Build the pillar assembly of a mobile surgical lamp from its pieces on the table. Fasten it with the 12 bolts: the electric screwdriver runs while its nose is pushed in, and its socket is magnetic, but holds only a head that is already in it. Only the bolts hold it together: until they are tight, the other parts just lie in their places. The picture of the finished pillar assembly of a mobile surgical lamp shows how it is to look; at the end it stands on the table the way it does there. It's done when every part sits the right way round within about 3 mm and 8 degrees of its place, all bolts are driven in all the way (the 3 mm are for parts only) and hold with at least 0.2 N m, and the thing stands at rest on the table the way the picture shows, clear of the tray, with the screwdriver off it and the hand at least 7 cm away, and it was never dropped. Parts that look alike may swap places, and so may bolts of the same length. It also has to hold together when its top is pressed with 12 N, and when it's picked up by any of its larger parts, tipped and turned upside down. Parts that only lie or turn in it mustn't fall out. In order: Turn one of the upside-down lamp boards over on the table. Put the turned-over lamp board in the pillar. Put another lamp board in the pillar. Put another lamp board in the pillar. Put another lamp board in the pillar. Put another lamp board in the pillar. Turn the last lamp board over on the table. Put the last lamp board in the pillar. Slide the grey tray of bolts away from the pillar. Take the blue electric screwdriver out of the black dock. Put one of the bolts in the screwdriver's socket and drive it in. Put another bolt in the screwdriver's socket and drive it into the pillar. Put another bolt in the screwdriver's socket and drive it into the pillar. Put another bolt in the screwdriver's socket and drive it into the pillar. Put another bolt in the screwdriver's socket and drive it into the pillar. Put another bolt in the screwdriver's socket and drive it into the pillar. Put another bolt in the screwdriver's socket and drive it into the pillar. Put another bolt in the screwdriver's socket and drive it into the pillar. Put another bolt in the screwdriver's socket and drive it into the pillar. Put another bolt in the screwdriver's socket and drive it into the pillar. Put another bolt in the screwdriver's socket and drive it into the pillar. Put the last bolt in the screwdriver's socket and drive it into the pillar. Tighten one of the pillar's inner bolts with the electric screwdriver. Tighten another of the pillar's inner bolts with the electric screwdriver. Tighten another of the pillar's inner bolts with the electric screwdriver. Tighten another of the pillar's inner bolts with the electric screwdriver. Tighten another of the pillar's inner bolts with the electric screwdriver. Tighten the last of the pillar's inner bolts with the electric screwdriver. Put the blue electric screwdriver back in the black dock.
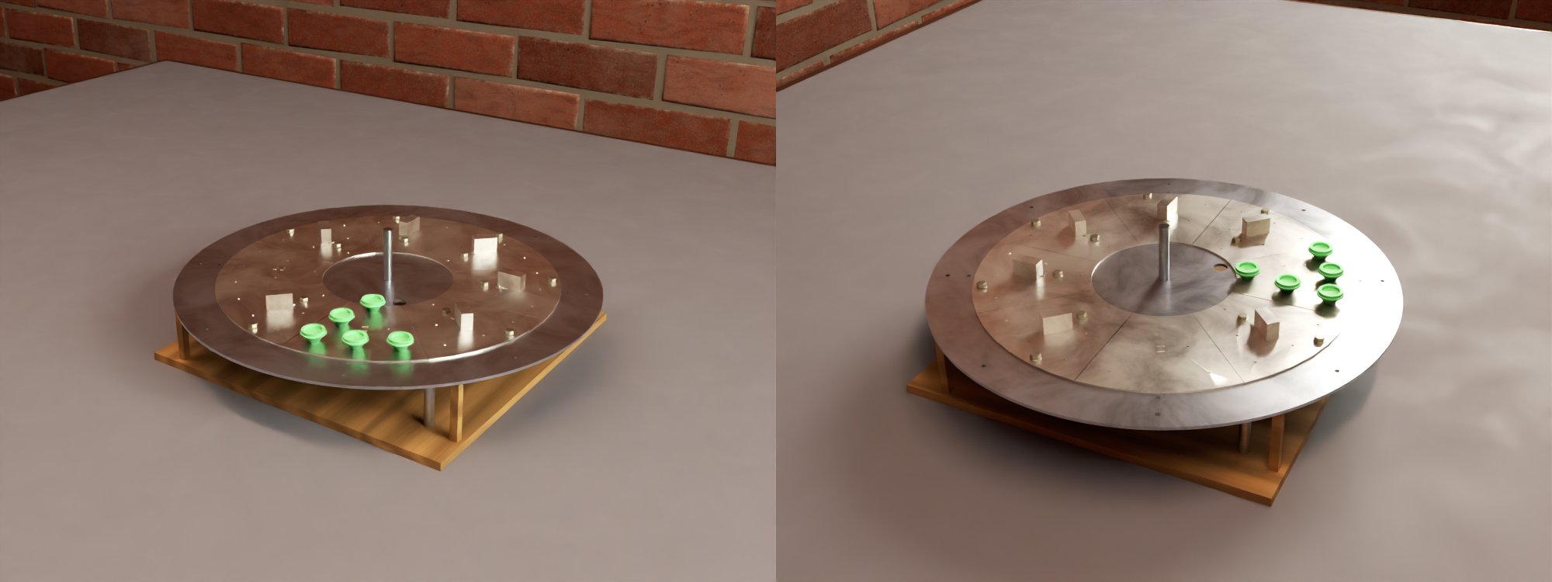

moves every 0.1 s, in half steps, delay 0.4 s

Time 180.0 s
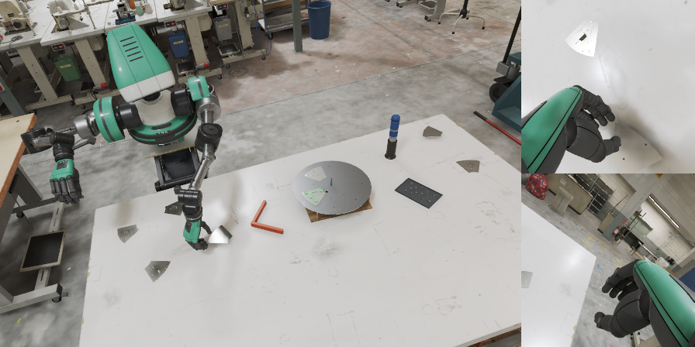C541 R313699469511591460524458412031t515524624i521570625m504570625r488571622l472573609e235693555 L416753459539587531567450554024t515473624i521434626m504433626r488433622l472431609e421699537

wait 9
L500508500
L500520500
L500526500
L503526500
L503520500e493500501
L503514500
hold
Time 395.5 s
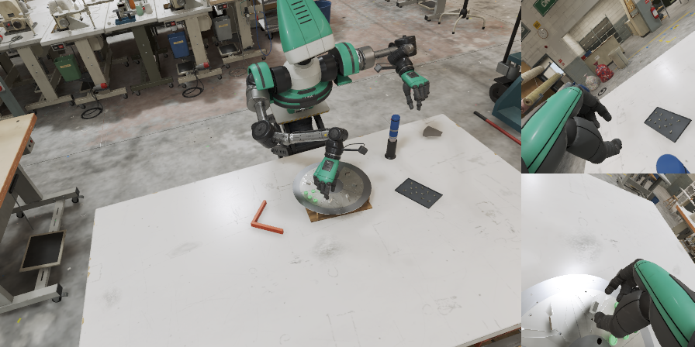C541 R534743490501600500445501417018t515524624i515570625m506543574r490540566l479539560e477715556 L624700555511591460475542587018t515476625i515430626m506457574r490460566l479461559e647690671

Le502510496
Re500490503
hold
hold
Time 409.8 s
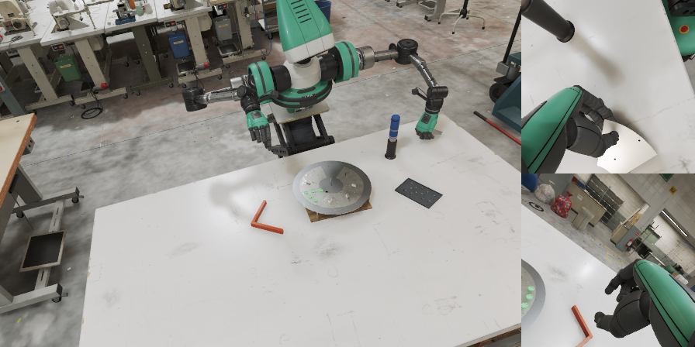C541 R480698514512591460525458413018t515524624i515570625m506543574r490540566l479539560e400690601 L657761592540587530570450551005t515465624i521442625m504446624r488448622l472446609e648694670

L505478506
L512466508r500501500l500501500e499494511
Re502502499 L517460512m500503499
L520462515500500503500t500497499i500502500e497496515
Re499484506 L528452518494500505500
L525474524488500517500t499498499r500501500e495500525
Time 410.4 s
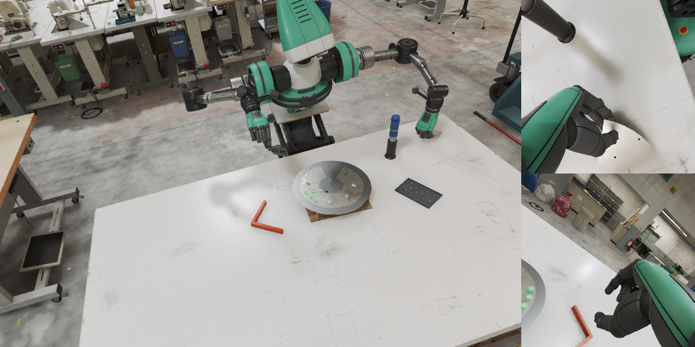C541 R480698514512591460525458413018t515524624i515570625m506543574r490540566l479539560e400690601 L658759593540587529570450551002t515462624i521444624m504447624r488448622l472446609e648693670

Re498484507 L530464517477498529500i500502499l500501500
L521484516473500543500e493504526
L520476512469500544500
L513494510470500543500
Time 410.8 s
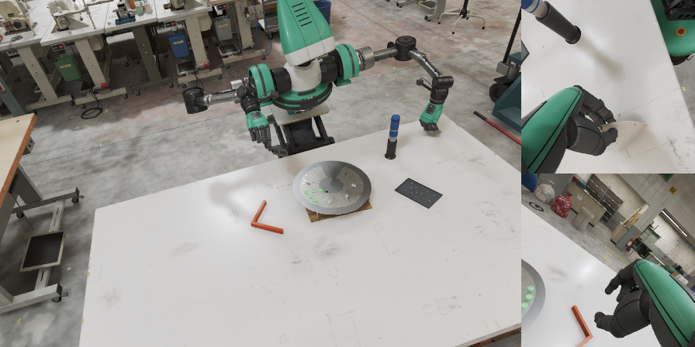C541 R480698514512591460525458413018t515524624i515570625m506543574r490540566l479539560e401690600 L663749596537589526572454552000t516460623i521446624m504448624r488449622l472447609e646689675

L511496507470500543500
L505502503469500544500
L501508502468500542500
L499512498471500540500
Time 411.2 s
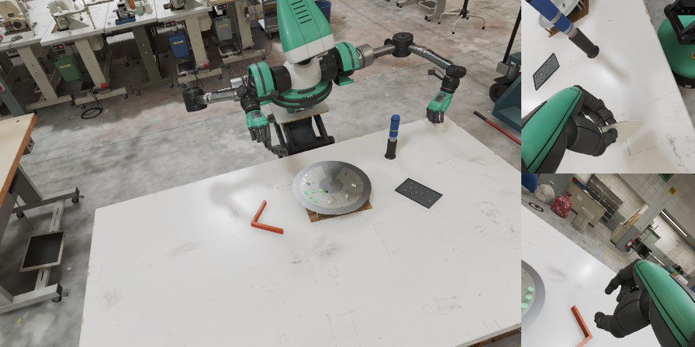C541 R480698514512591460525458413018t515524624i515570625m506543574r490540566l479539560e401690601 L666745598513599510580484558000t515460623i521447624m504448624r488450622l472448609e645689679

L497514497474500537500
L497514497479498531500
L499516498485500520500
L499510498493500511500i500502500
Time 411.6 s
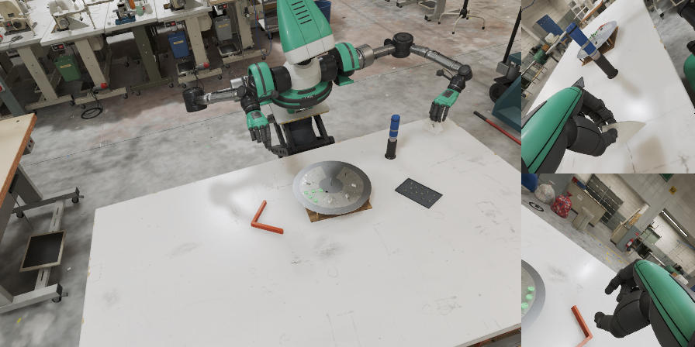C541 R480698514512591460525458413018t515524624i515570625m506543574r490540566l479539560e401690601 L666745598478596484578527557000t515460623i521447624m504448624r488450622l472448609e645691678

Lt499498500
L499500498
Lm500502499
Lt500497499i499503499
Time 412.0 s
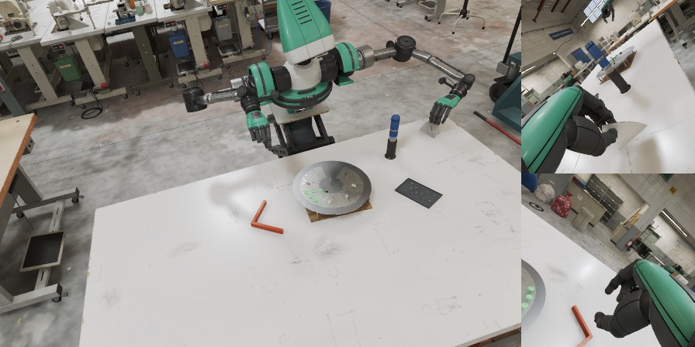C541 R480698514512591460525458413018t515524624i515570625m506543574r490540566l479539560e401690600 L665748597461588471571548552000t515460623i521447624m504448624r488450622l472448609e646693675

Lr500501500l500501500
L501502502t500498500i500502500m500501500
L508508506t500499500i501500500r500500499l501500500
L515516511t500501500i501499500m500499500r500499500l500499500
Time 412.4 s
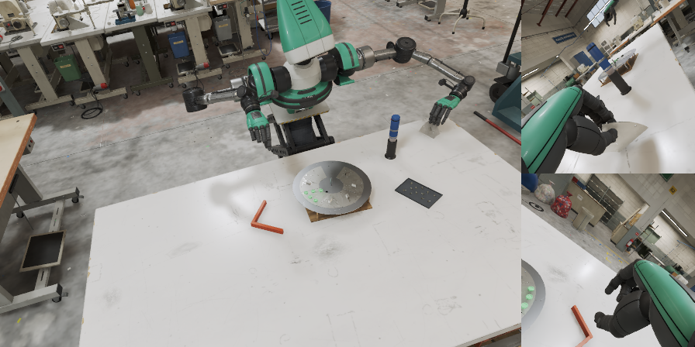C541 R480698514512591460525458413018t515524624i515570625m506543574r490540566l479539560e401690600 L665748597460587471570550552000t515460623i521447624m504448624r488450622l472448609e647694675

L516518513t500502500i500498500m500498500r500497500l500498500
L516518513t500502500i500497500m500497500r500497501l500497500e502518493
Re502502499 L515518511t500503500i500497500m500497500r500496500l500496500
L513522513t500506500i500494500m500492500r500492500l499492500
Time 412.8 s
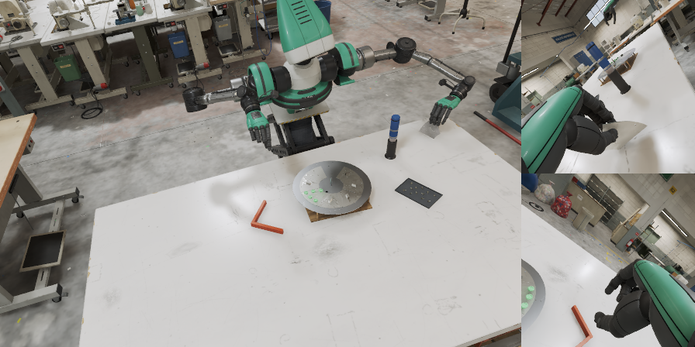C541 R480698514512591460525458413018t515524624i515570625m506543574r490540566l479539560e401690600 L666749598460587471570550552000t515461624i521447625m504448624r488451621l472449609e647695675

L510510510t500507501i500493501m500492501r500492499l500492500
L503512510500500500500m500493501r500491500l500493500
Ll501494500
Lt500502500i500499500
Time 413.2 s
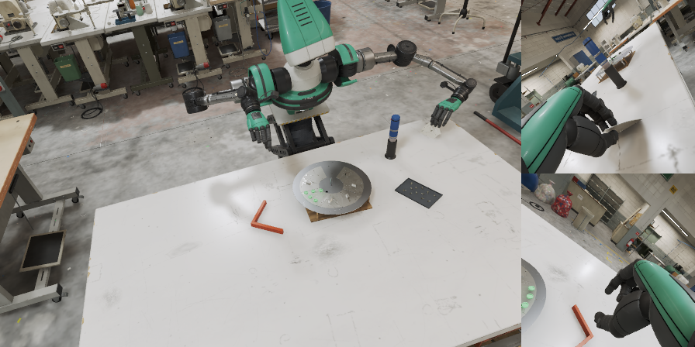C541 R480698514512591460525458413018t515524624i515570625m506543574r490540566l479539560e401691600 L670753601460587470570550551007t515465624i521442624m504443624r488445622l472443609e647697673

hold
Li500499500
hold
hold
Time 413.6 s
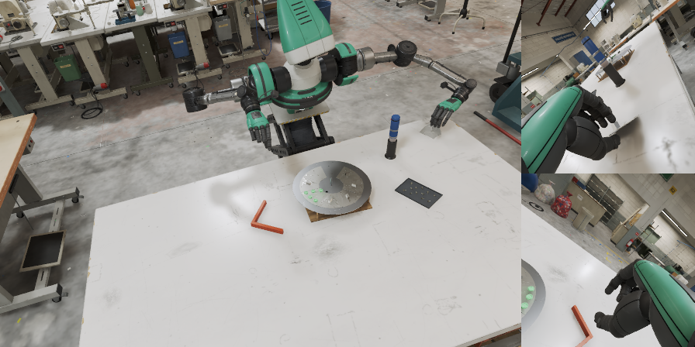C541 R480698514512591460525458413018t515524624i515570625m506543574r490540566l479539560e401691600 L670755602460587470570550552018t515470625i521437625m504437625r488436622l472435609e647698672

hold
hold
hold
hold
hold
Lt500499500
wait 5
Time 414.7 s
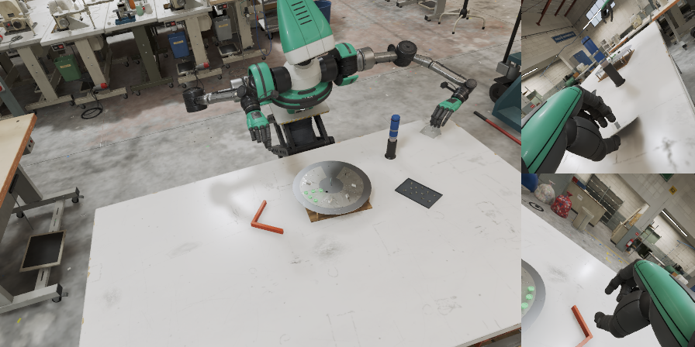C541 R480698514512591460525458413018t515524624i515570625m506543574r490540566l479539560e401691600 L670755602460587471570550552020t515471624i521436625m504436625r488436622l473434609e647698673

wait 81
L501504502502500496500e500508503
L504514502507500489500
L505520503511500485500
L508520504513500481500
L510518510511500485500t500499500i499501500
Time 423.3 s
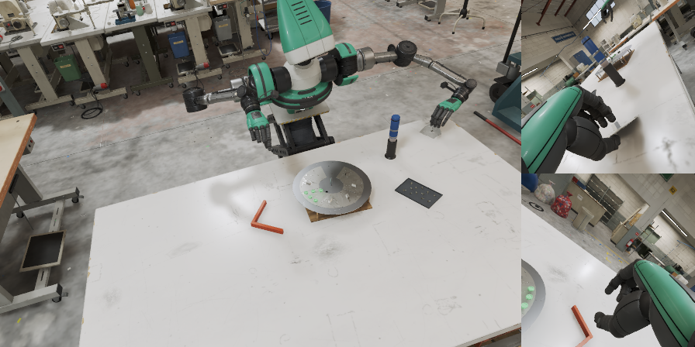C541 R480698514512591460525458413018t515524624i515570625m506543574r490540566l479539560e401691600 L670755602460587471570549552019t515470624i521436625m504436625r488436622l473434609e647698673

L516514513508500491500i499505499
L521512516t502495499
L524506516t502494499i499510498
R500498500 L521496513i500503499
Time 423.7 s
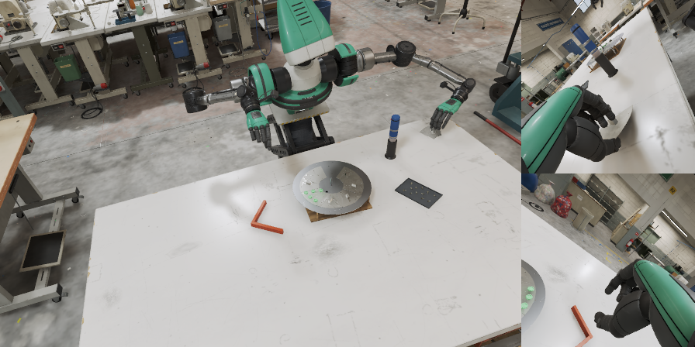C541 R480698514512591460525458413018t515524624i515570625m506543574r490540566l479539560e401691600 L672759603470593477575538555026t514474625i522431626m504436625r488436622l473434609e647699674

L516486510t500499500i500499500
L509480508t500501500
L507476505t500501500
L504476505
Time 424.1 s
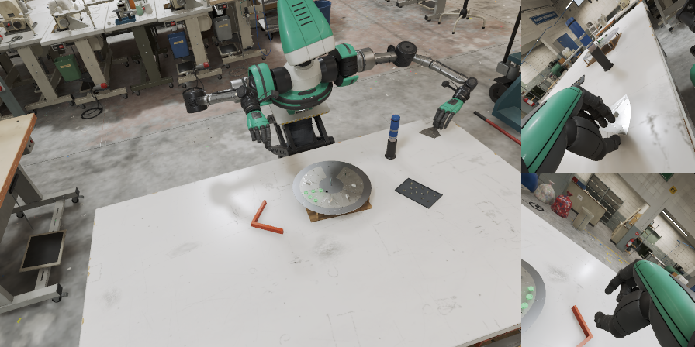C541 R481698514512591460525458413018t515524624i515570625m506543574r490540566l479539560e401691600 L676760606472594480576534556018t515470624i521438625m504436625r488436622l473434609e647699673

L503476503
L501482502
hold
hold
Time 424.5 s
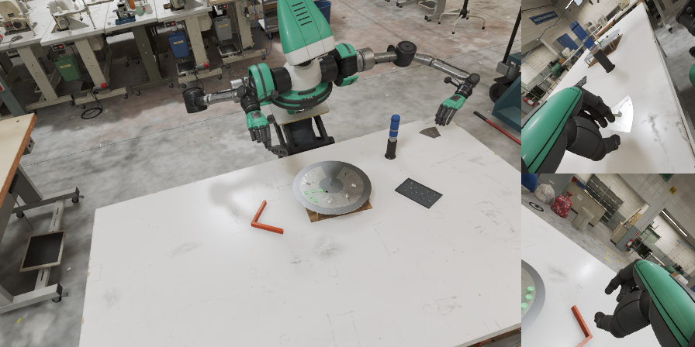C541 R480698514512591460525458413018t515524624i515570625m506543574r490540566l479539560e401691600 L679755608472594480576534556019t515470624i521436625m504436625r488436622l473434609e647698673

hold
hold
hold
hold
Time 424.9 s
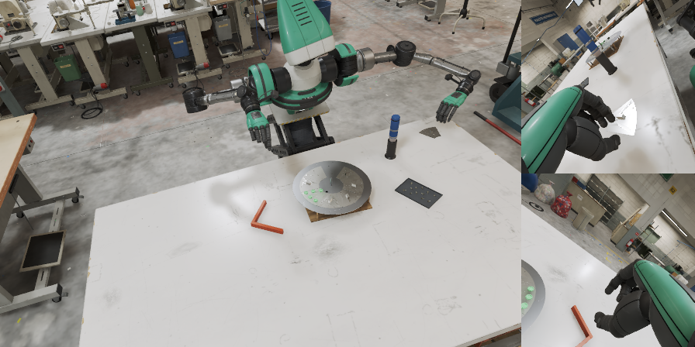C541 R480698514512591460525458413018t515524624i515570625m506543574r490540566l479539560e401691600 L679753608472594480576534556019t515470624i521436625m504436625r488436622l473434609e647698674

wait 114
Lt500505501i500493502m500504497r500501499
Lt499518502i498478503m501516484r501513491l501506498
Lt500532501i496467500m502521465r502523473l506522485
Lt500534498i495468496m502513460r502522455l507526469
Lt501523496m501502472r501508461l504517457
Lt500511497m500499486l500504471
Lm500500494r500499494l500499485
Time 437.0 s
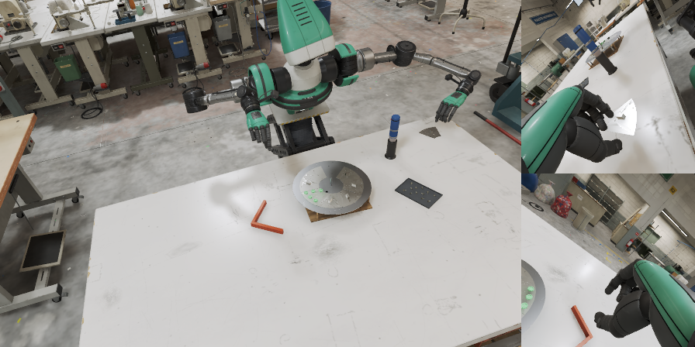C541 R480698514512591460525458413018t515524624i515570625m506543574r490540566l479539560e401691600 L679753608472594480576534556040t514489627i519414628m505454605r489451609l476444604e647698674

Lr500500498
Lr500500498
Lr500500498l500500498
Lr500500498l500500499
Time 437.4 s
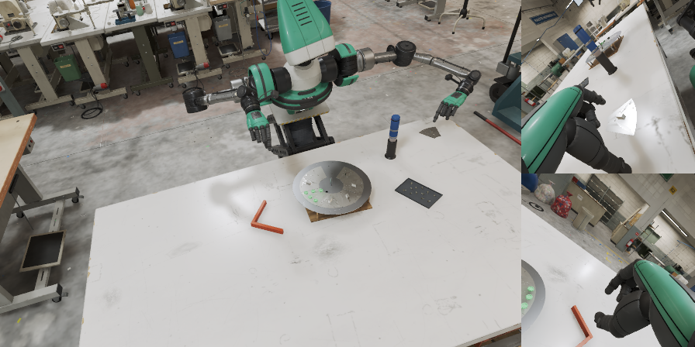C541 R480698514512591460525458413018t515524624i515570625m506543574r490540566l479539560e401691600 L679753608472594480576534556071t515511623i516395624m506456576r490460570l479461563e647698674

Lr500500498
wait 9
Lt500493502i499508502
L493498498503490497500t500487502i499513502
L488496495508478494500t500485501i500516501
L482494491511464491500t500489500i500511500
L477494485512456490500t500492499i500510499
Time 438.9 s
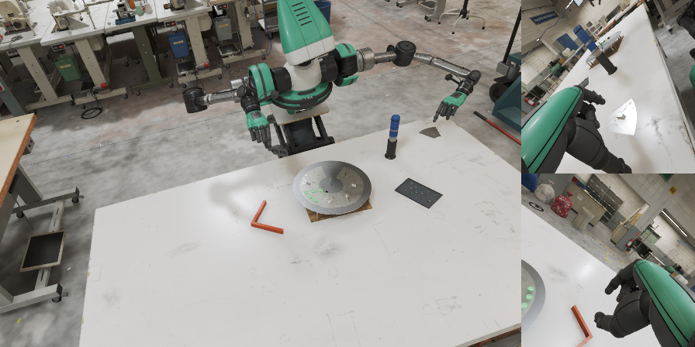C541 R480698514512591460525458413018t515524624i515570625m506543574r490540566l479539560e401691600 L679753608472594480576534556071t515512623i515395624m506457574r490460567l479461560e647698674

L473494483514450489500t500489500i500511500
L472492482515446487500t500488500i500512500
L471490480517444489500t500489500i500512500
L471492480516446492500t500491500i500505500
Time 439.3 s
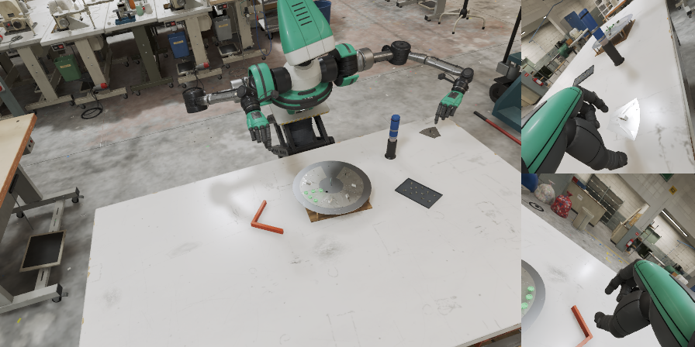C541 R480698514512591460525458413018t515524624i515570625m506543574r490540566l479539560e401691600 L676753606481596482565526571045t515495625i515413625m506457574r490460567l479461560e644701682

L473496480516450494500t500501500i500501500
L478500482515456496500t501498499i501506499m500500499r500500498l500500499
L484510487512468498500t501494498i501511498m500500497r500500497l500500497
L491522495507482499500m500500497r500500497l501500497
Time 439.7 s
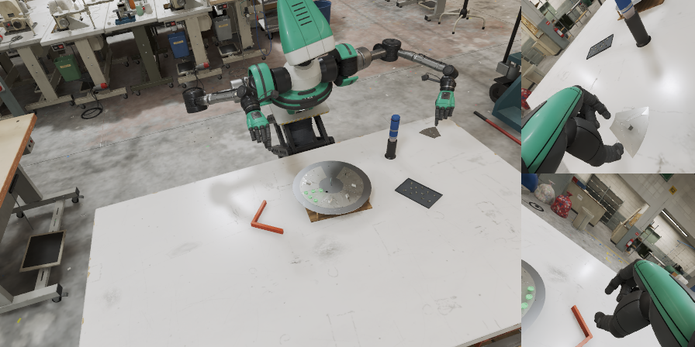C541 R480698514512591460525458413018t515524624i515570625m506543574r490540566l479539560e401691600 L671752602495599489533512594024t515482625i515428625m506457574r490460567l479461560e637702696

L496518498t500494499i500506499m500500497r500500497l501499497
L499506498500498500500t500496500i500502500m500500497r500500497l501499498
L500500500t499502502i499492502m500500502r500500502l500500502
Lm500501503r500499504l500501504
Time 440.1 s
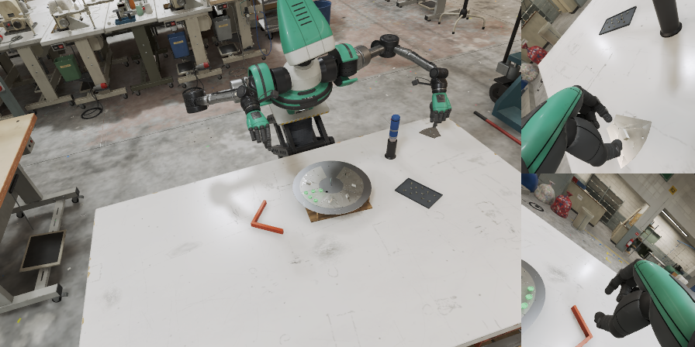C541 R480698514512591460525458413018t515524624i515570625m506543574r490540566l479539560e401691600 L667753600499600499506501600015t516477623i516436624m506457572r490460564l479461558e635698699

hold
Lt500501500m500499502
hold
hold
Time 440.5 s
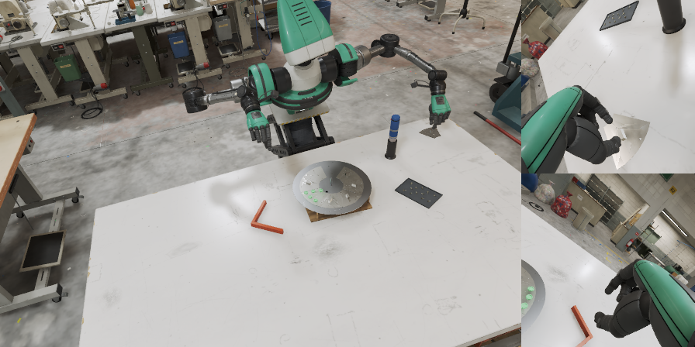C541 R480698514512591460525458413018t515524624i515570625m506543574r490540566l479539560e401691600 L667755600500600499504501600014t515475624i516434625m506457571r490460564l479460557e635697699

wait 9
L500502500
L500516500502500499500
L503532500
L503534500
L500528500
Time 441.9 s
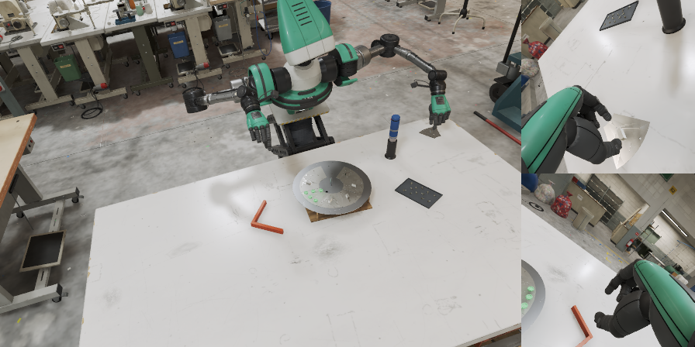C541 R480698514512591460525458413018t515524624i515570625m506543574r490540566l479539560e401691600 L667755600500600499504501600018t515476624i515430626m506457574r490459566l479461559e635697699

L498516501
hold
hold
hold
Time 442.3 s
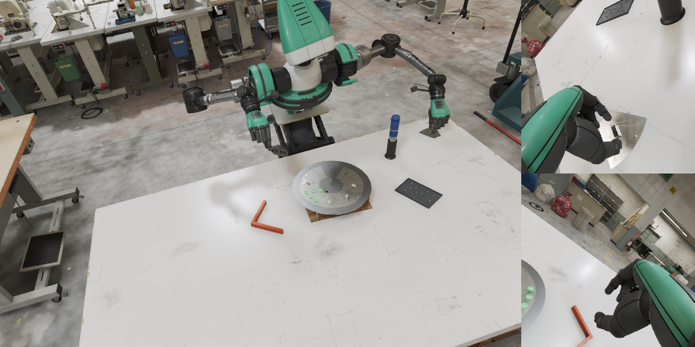C541 R480698514512591460525458413018t515524624i515570625m506543574r490540566l479539560e401691600 L667762600500600500504500600018t515476624i515430626m506457574r490459566l479461559e636697698

hold
L500502500t500498500i500502500
Lt500494500i500506500
hold
Lt500495500i500507500
Lt500501500i501507500
Lt500501500i501507500
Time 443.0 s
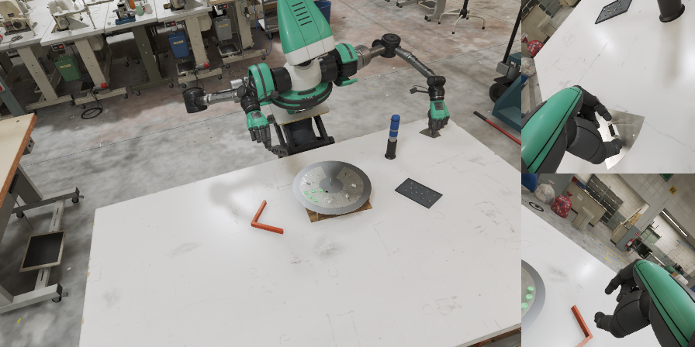C541 R480698514512591460525458413018t515524624i515570625m506543574r490540566l479539560e401691600 L667762599500600500504500600017t515475624i515430626m506457574r490459566l479461559e636697698

Li501508499
Li501508499
Li501507500
Lt500496499i500503499
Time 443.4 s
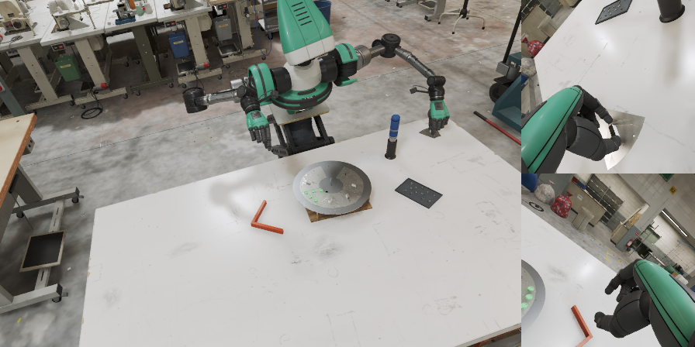C541 R480698514512591460525458413018t515524624i515570625m506543574r490540566l479539560e401691600 L667762599500600500504500600011t515472625i515436626m506457574r490459566l479461559e636697698

Lt501491498i501507497m500500499r500500498l500500499
Lt501488497i502511495m500500497r500500497l501500497
Lt501488497i502512495r500500497
Lt501488497i502512496m500500497r500500497l501499497
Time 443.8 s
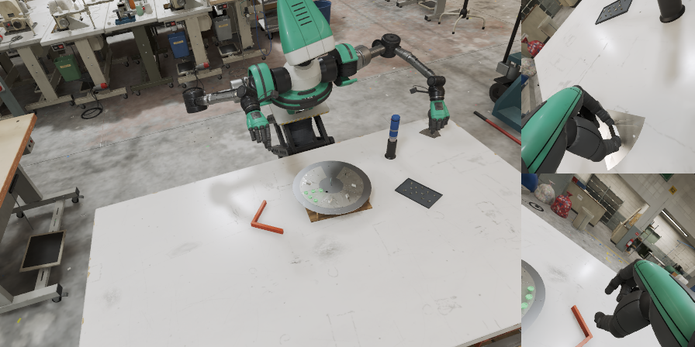C541 R480698514512591460525458413018t515524624i515570625m506543574r490540566l479539560e401691600 L667762599500600499504501600009t515473625i516442627m506456574r490459566l479461559e636697698

Lm500500497r500500497
Lm500500497r500500497l500500498
Lm500500497r500500497l500500498
Lm500500497l500500498
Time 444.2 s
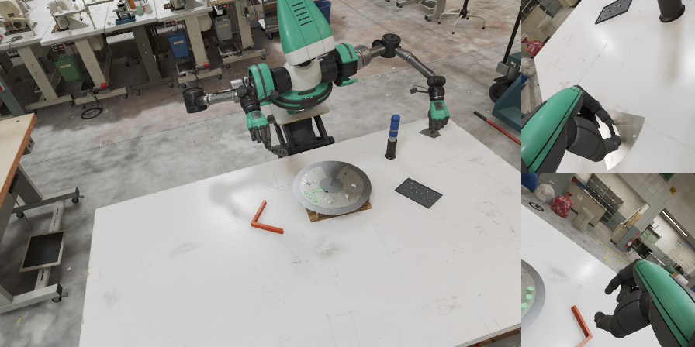C541 R480698514512591460525458413018t515524624i515570625m506543574r490540566l479539560e401691600 L667762599500600500504500600006t515471624i516443625m506456571r490459563l479461557e636697698

Lm500500497r500499497l500499498
Lm500500497l500499498
Lm500500497
Lm500499498r499499499l500499499
